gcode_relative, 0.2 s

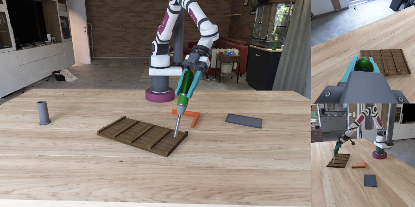R 518 87 190, 51 -39 -77, -59 -80 2, 35. Camera 1231 17 410, -94 -3 -34, -3 100 0

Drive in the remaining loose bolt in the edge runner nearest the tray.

G91 G1 X-12.6 Y5.1 Z7.5 A3.8 B5.2 C-0.7 S25.6
